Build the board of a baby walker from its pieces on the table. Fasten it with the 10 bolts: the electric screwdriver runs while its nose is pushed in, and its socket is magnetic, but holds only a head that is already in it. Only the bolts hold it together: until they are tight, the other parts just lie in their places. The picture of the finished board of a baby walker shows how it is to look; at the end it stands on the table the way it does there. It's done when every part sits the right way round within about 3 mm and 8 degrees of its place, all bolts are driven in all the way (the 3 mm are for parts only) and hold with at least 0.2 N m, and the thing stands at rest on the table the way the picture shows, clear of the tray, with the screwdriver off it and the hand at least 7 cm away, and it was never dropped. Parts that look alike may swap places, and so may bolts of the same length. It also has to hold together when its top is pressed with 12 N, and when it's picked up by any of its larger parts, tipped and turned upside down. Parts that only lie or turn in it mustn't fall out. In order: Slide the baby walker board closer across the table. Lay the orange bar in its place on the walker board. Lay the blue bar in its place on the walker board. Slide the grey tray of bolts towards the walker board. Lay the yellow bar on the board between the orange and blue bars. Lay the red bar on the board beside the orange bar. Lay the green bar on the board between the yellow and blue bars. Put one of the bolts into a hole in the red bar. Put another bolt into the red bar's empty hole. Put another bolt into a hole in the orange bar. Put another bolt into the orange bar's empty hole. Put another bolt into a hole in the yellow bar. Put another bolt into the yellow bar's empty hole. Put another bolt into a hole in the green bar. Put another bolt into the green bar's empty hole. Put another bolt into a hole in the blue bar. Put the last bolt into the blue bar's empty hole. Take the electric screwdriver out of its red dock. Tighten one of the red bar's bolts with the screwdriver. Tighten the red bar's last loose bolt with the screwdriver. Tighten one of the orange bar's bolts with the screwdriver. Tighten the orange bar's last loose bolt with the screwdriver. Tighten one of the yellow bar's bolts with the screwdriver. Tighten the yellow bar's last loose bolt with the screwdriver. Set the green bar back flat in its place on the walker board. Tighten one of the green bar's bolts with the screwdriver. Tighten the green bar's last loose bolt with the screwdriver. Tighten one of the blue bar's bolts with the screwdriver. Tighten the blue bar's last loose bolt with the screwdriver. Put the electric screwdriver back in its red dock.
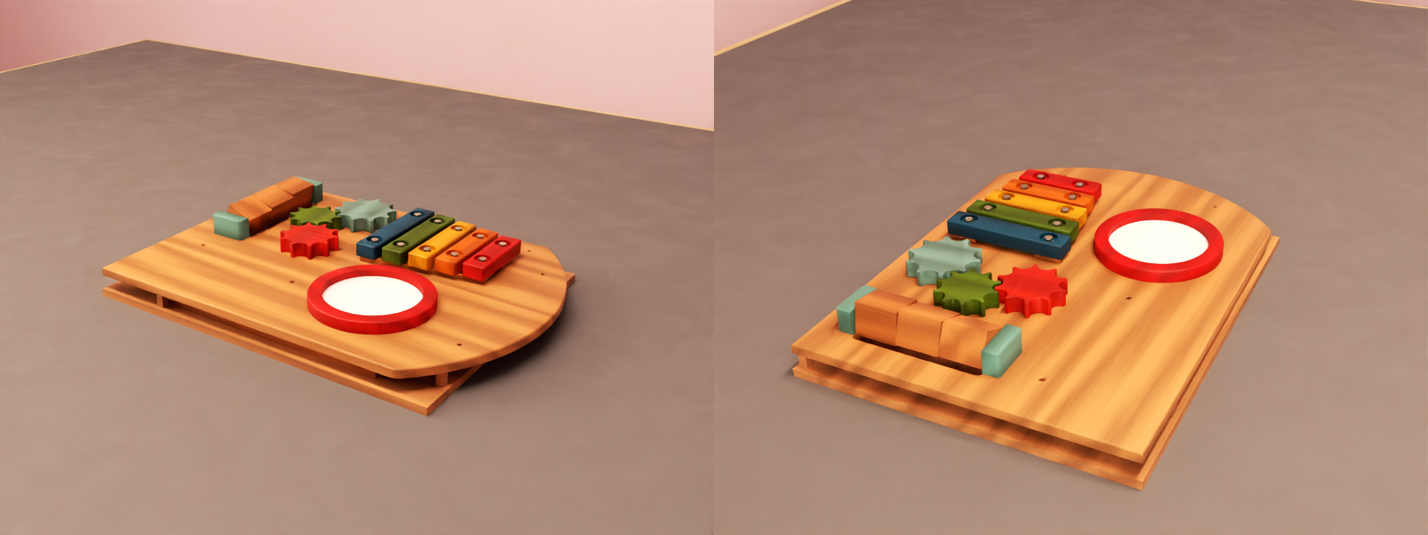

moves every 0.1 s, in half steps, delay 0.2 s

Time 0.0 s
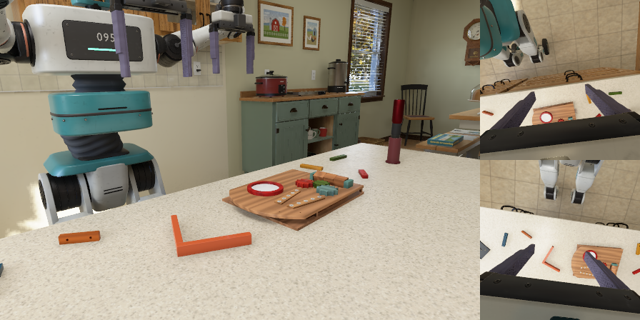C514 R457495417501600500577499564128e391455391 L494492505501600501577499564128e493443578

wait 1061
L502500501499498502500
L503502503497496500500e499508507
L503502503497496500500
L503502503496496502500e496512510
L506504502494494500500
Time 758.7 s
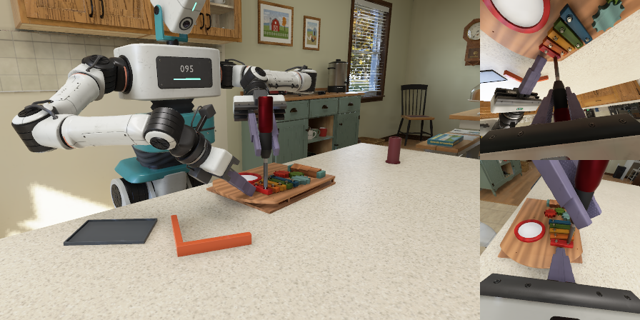C514 R505561420560564548563499423000e393521411 L514537415508558419600499509030e556499529

hold
hold
hold
hold
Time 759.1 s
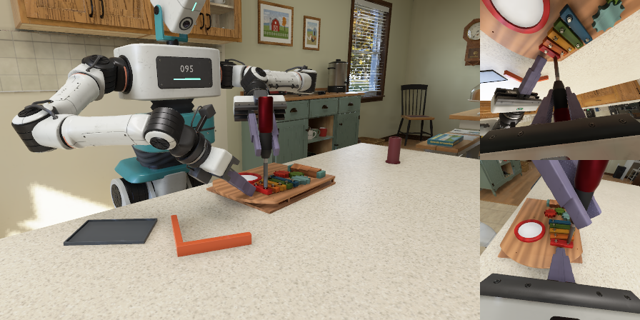C514 R505561420560564548563499423000e393521411 L514537415508558419600499509030e556499529

hold
hold
hold
hold
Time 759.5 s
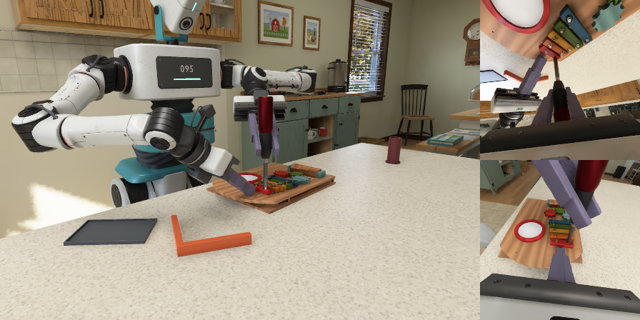C514 R505561420560564548563499423000e393521411 L514537415508558419600499509030e556499529

L503510500
L503506500
L500500500
L500496500
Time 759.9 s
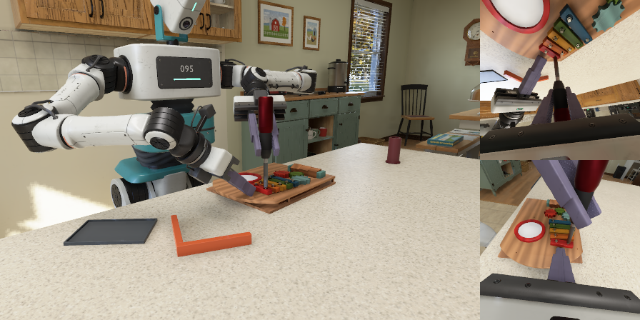C514 R505561420560564548563499423000e393521411 L514537415508558419600499509030e556499529

L500496500
L501494498
L503496500
L502500501
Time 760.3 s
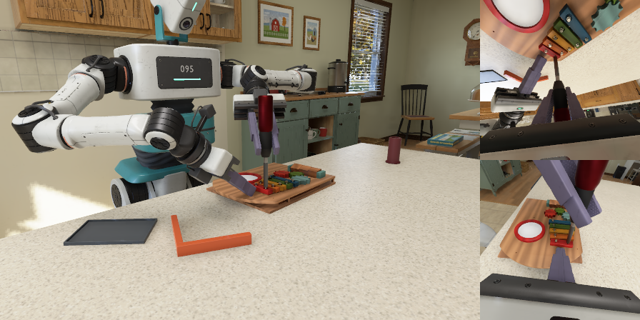C514 R505561420560564548564499423000e393521411 L514537415508559419600499509030e556498528

L502504501
L500506500
L500506500
L501508498
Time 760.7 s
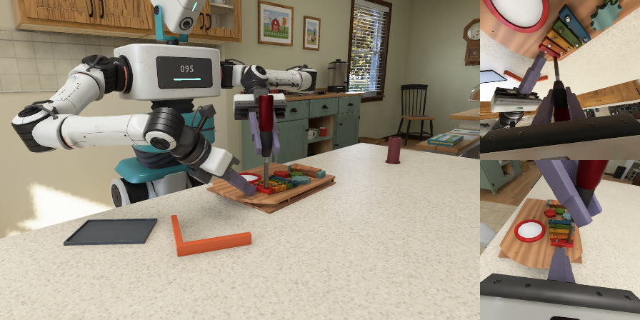C514 R505561420560564548563499423000e393521411 L514537415508558419600499509030e556499529

hold
L500508500
hold
hold
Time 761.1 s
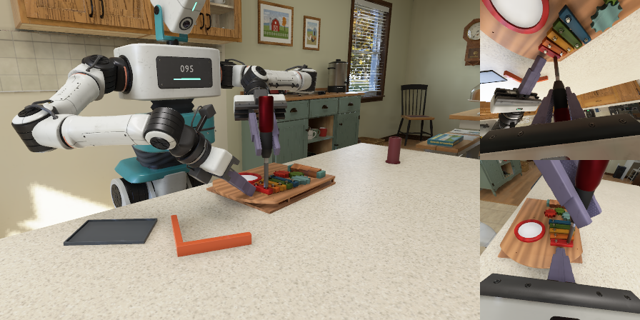C514 R505561420560564548563499423000e393521411 L514537415508559419600499509030e556499529

L502510501
hold
L501510498
hold
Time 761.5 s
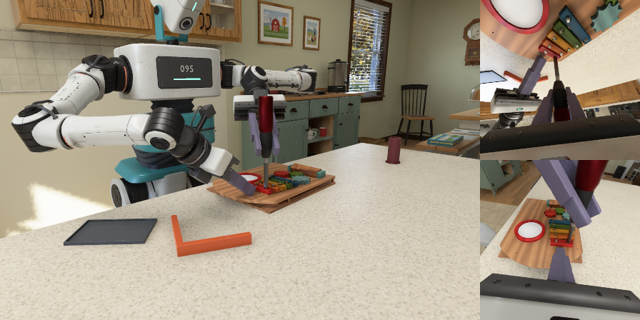C514 R505561420560564548563499423000e393521411 L514537415508558419600499509030e556499529

hold
L501510498
hold
hold
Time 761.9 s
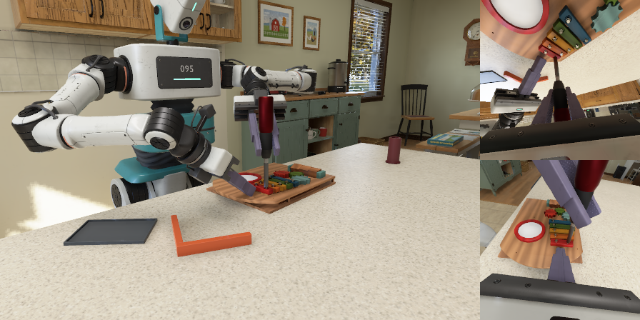C514 R505561420560564548563499423000e393521411 L514537415508558419600499509030e556499529

L501510498
hold
hold
L501510498
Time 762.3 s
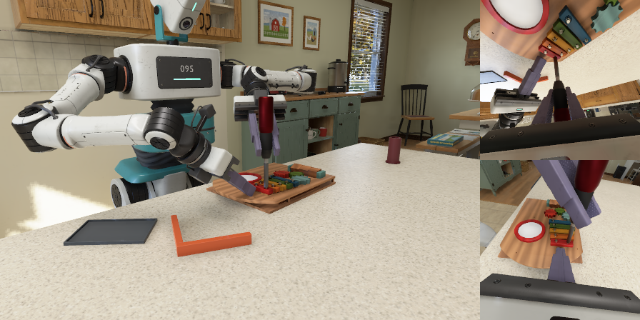C514 R505561420560564548563499423000e393521411 L514538415508558419600499509030e556499529

hold
hold
hold
hold
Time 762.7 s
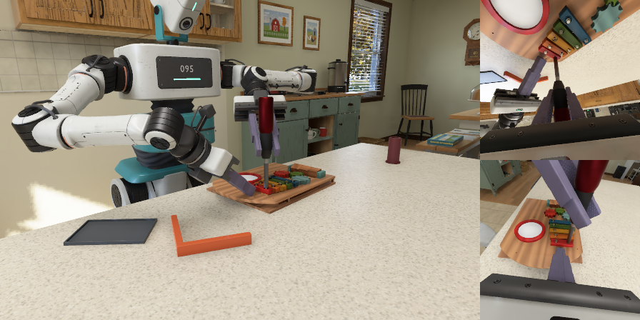C514 R505561420560564548563499423000e393521411 L514538415508558419600499509030e556499529

hold
hold
hold
hold
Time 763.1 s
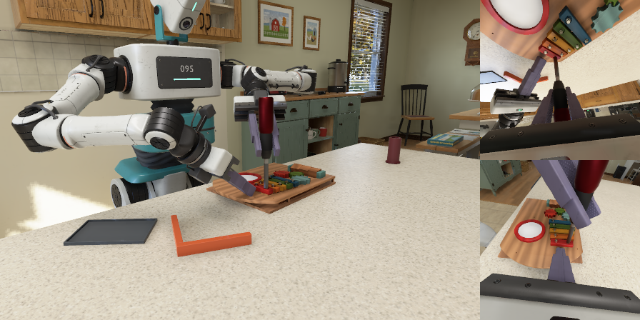C514 R505561420560564548563499423000e393521411 L514538415508558419600499509030e556499529

hold
hold
hold
hold
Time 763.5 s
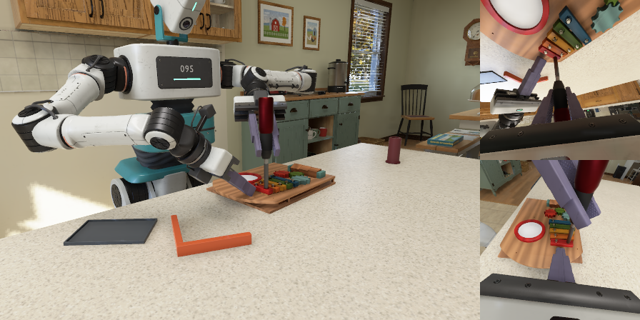C514 R505561420560564548563499423000e393521411 L514538415508558419600499509030e556499529

hold
L500510500
hold
hold
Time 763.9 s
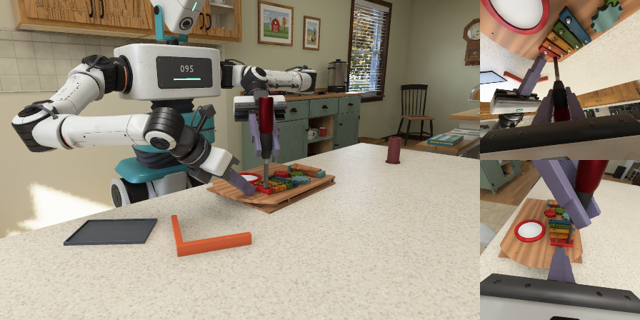C514 R505561420560564548563499423000e393521411 L514538415508558419600499509030e556499529

L500510497
hold
hold
L501510498
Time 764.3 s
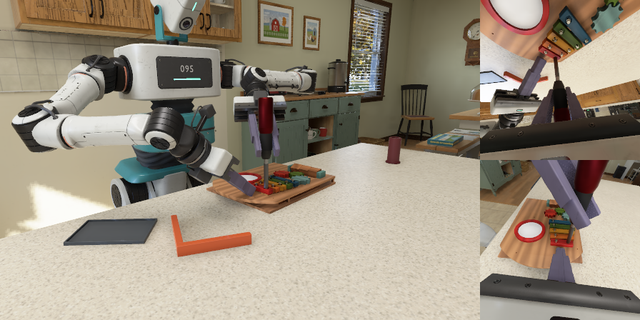C514 R505561420560564548563499423000e393521411 L514538415508559419600498509030e556499528

hold
hold
hold
hold
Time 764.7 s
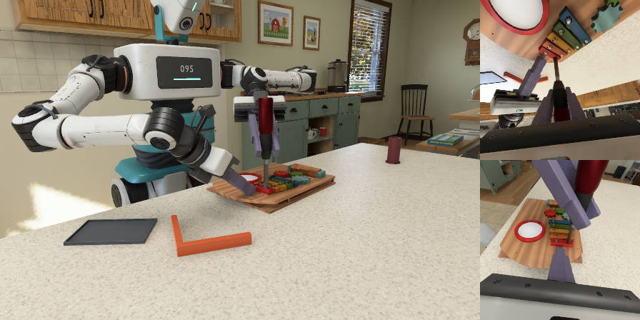C514 R505561420560564548563499423000e393521411 L514538415508559419600499509030e556499529

hold
hold
hold
hold
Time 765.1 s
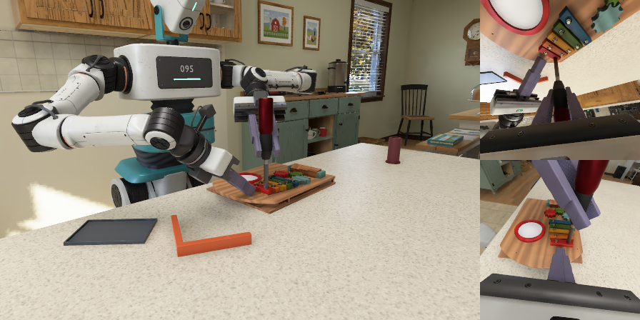C514 R505561420560564548563499423000e393521411 L514538415508559419600499509030e556499529

hold
hold
hold
hold
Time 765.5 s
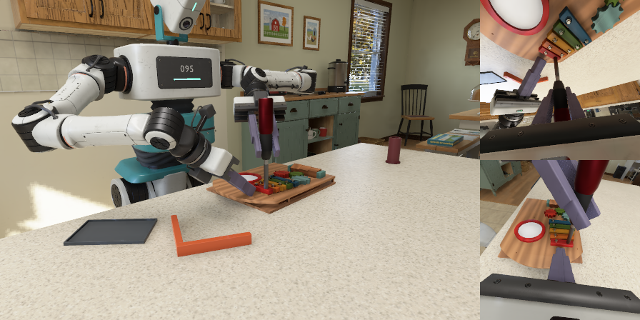C514 R505561420560564548564499423000e393521411 L514538415508559419600499509030e556499529

hold
hold
hold
hold
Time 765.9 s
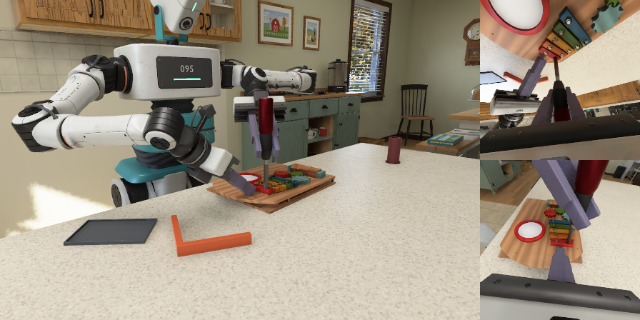C514 R505561420560564548563499423000e393521411 L514538415508559419600499509030e556499529

hold
hold
hold
hold
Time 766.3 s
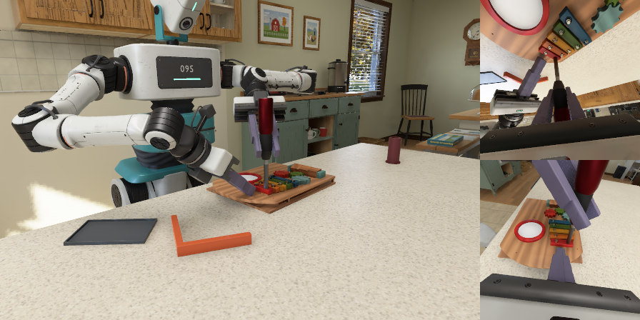C514 R505561420560564548563499423000e393521411 L514538415508559419600499509030e556499529

hold
hold
hold
hold
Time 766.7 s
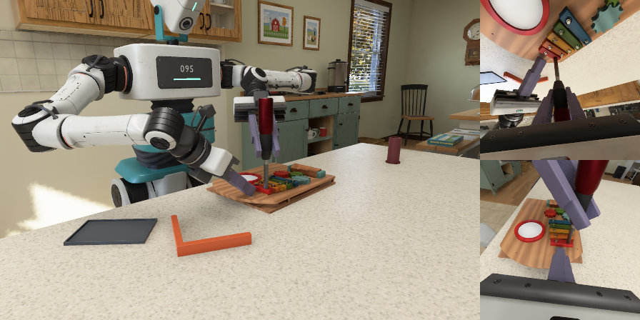C514 R505561420560564548563499423000e393521411 L514538415508559419600499509030e556499529

hold
hold
hold
hold
hold
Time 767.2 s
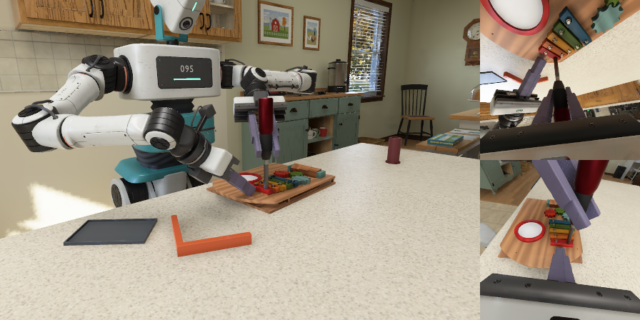C514 R505561420560564548563499423000e393521411 L514538415508559419600499509030e556499529

hold
hold
hold
hold
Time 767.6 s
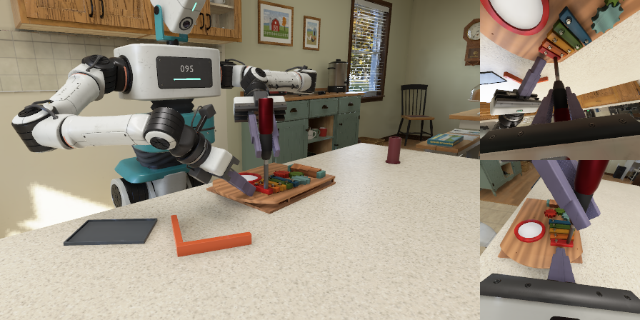C514 R505561420560564548563499423000e393521411 L514538415508559419600499509030e556499529

hold
hold
hold
hold
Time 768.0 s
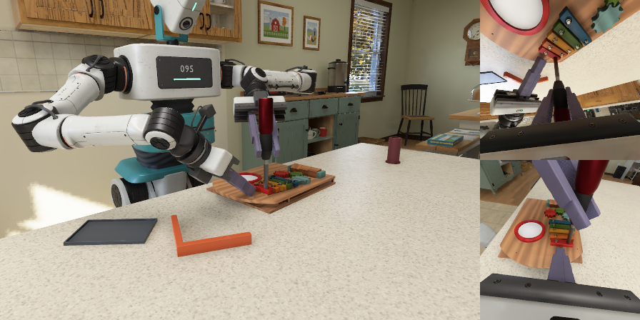C514 R505561420560564548563499423000e393521411 L514538415508559419600499509030e556499529

hold
hold
hold
hold
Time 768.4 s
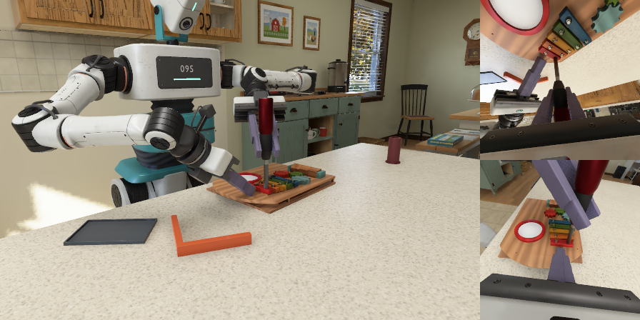C514 R505561420560564548563499423000e393521411 L514538415508559419600499509030e556499529

hold
hold
hold
hold
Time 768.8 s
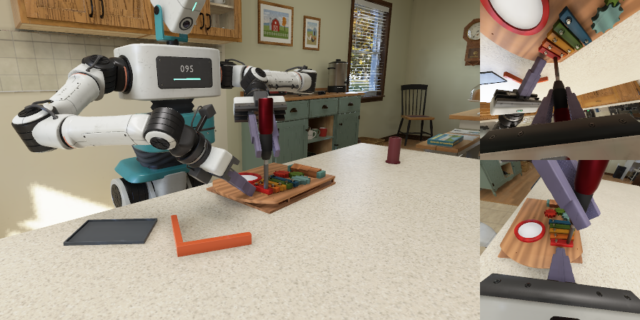C514 R505561420560564548563499423000e393521411 L514538415508558419600499509030e556499529

hold
hold
hold
hold
hold
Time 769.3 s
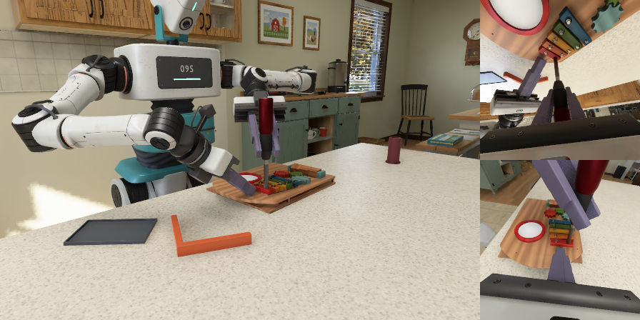C514 R505561420560564548563499423000e393521411 L514538415508558419600499509030e556499529

hold
hold
hold
hold
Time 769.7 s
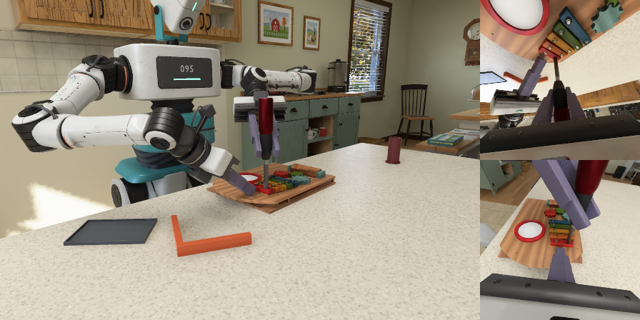C514 R505561420560564548563499423000e393521411 L514538415508558419600499509030e556499529

hold
hold
hold
hold
hold
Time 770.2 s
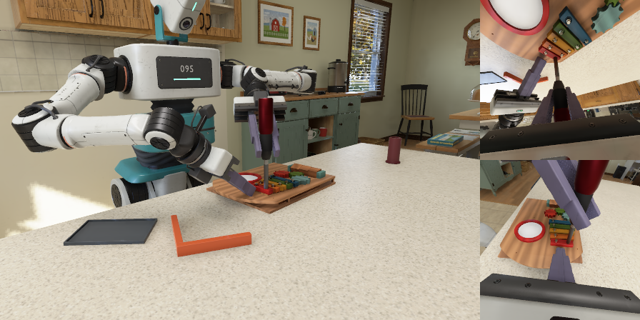C514 R505561420560564548563499423000e393521411 L514538415508558419600499509030e556499529

hold
hold
hold
hold
hold
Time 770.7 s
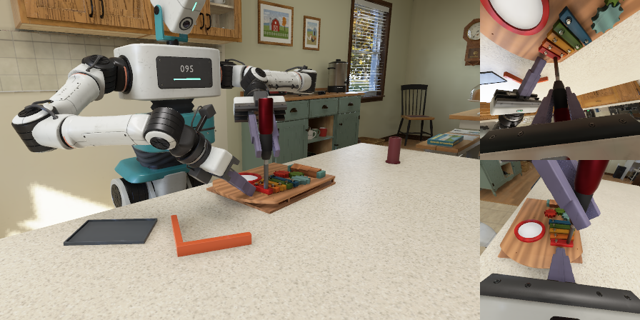C514 R505561420560564548563499423000e393521411 L514538415508558419600499509030e556499529

hold
hold
hold
hold
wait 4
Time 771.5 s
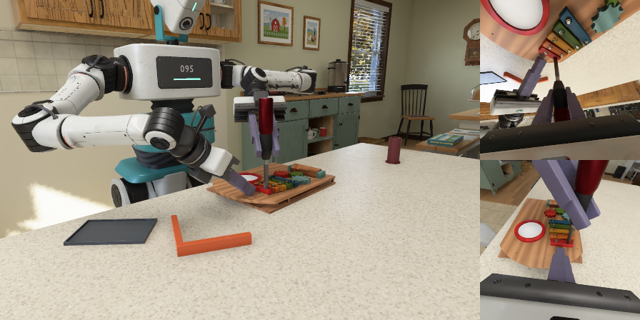C514 R505561420560564548563499423000e393521411 L514538415508558419600499509030e556499529

hold
hold
hold
hold
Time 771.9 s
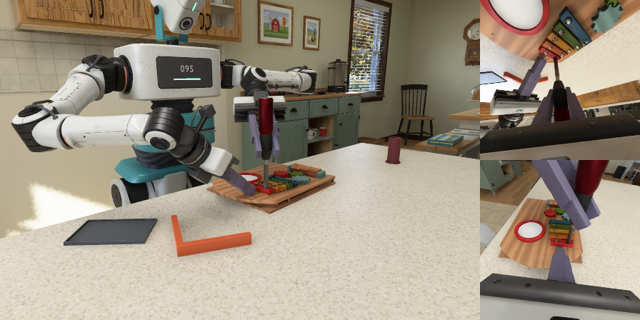C514 R505561420560564548563499423000e393521411 L514538415508558419600499509030e556499529

hold
hold
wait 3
L501510498
hold
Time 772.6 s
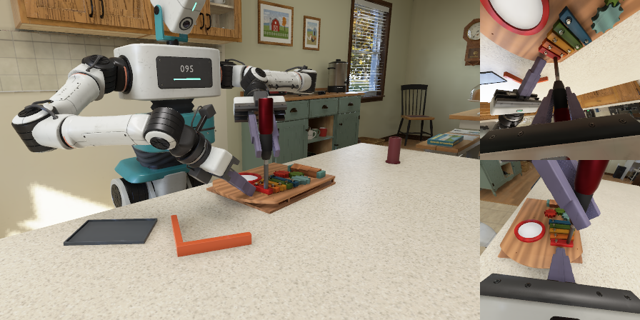C514 R505561420560564548563499423000e393521411 L514538415508558419600499509030e556499529

hold
L501508498
hold
hold
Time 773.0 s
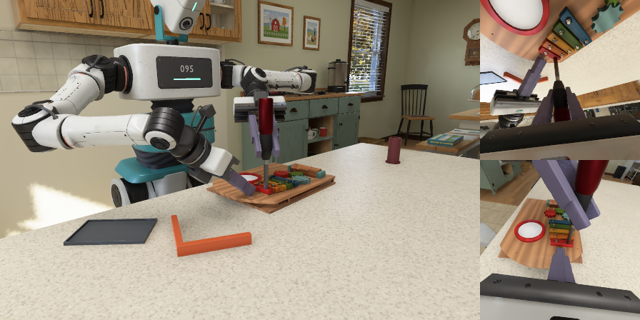C514 R505561420560564548563499423000e393521411 L514538415508558419600499509030e556499529

L500510500
hold
hold
hold
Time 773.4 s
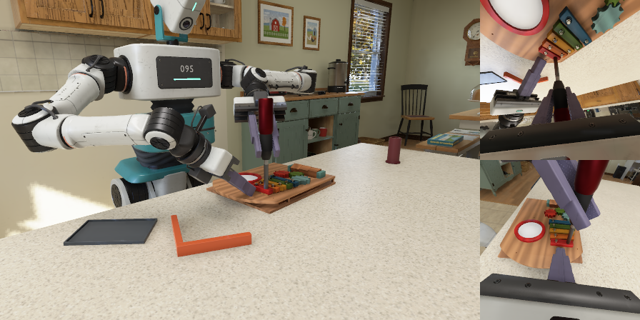C514 R505561420560564548563499423000e393521411 L514538415508558419600498509030e556499529

hold
L500510500
hold
L500512500
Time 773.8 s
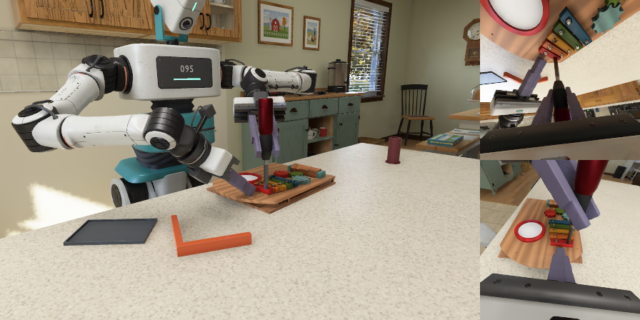C514 R505561420560564548564499423000e393521411 L514538415508558419600499509030e556500529

hold
hold
hold
L498512499
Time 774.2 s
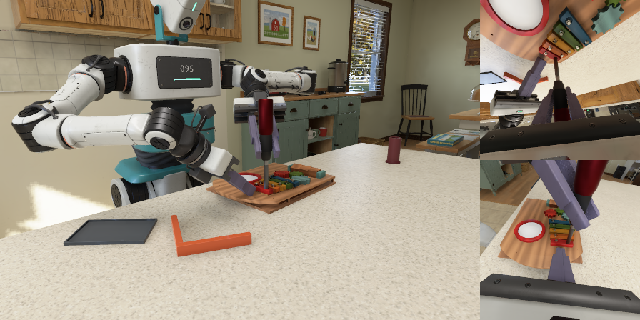C514 R505561420560564548563499423000e393521411 L514539415508558419600498509030e556500529

hold
hold
L501510498
hold
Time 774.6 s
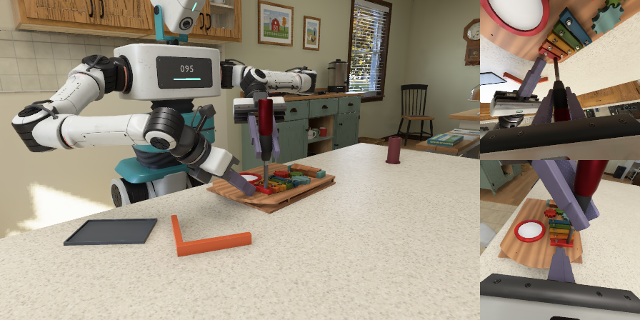C514 R505561420560564548564499423000e393521411 L514539415509558419599499510030e555500528

L500512500
hold
L501512498
hold
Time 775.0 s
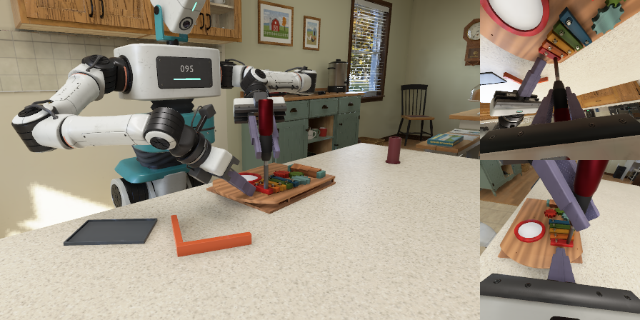C514 R505561420560564548563499423000e393521411 L514539415508558419600498509030e556500529

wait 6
L501510498
L501500498
L503490500
L500480503
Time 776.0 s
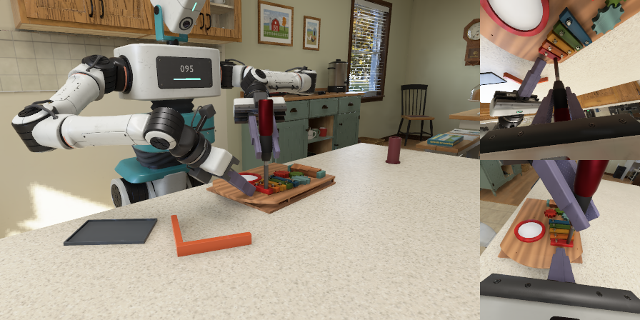C514 R505561420560564548563499423000e393521411 L514538415508558419600499509030e556499529

L493468508
L483474520
L476490527
L479498524
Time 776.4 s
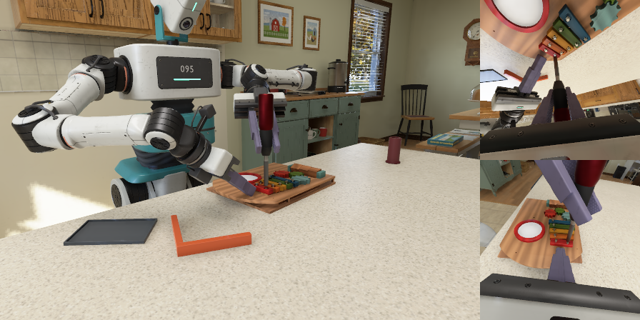C514 R505561420560564548564499423000e393521411 L513534417508558419600499509030e556497529

L484500515
hold
L496500502
hold
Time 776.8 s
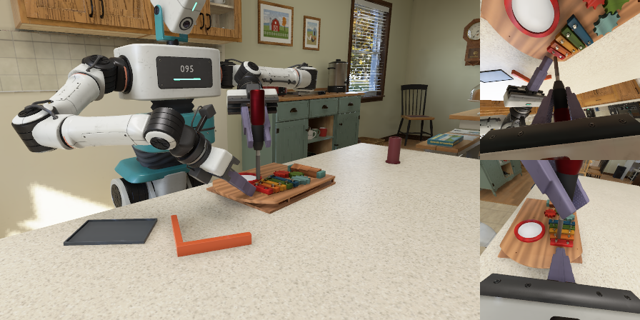C514 R505561420560564548564499423000e393521411 L509534421508558419600499509030e556497529

L500500500
hold
hold
hold
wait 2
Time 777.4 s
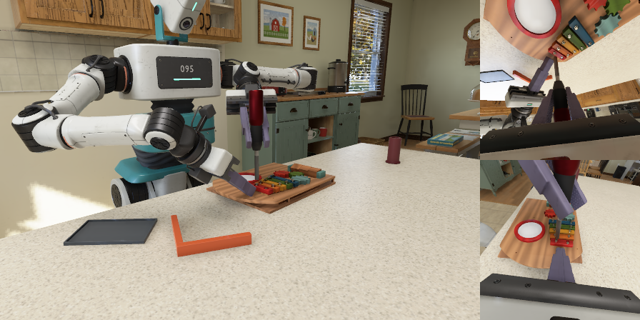C514 R505561420560564548563499423000e393521411 L509534421508558419600499509030e556497529

hold
hold
hold
hold
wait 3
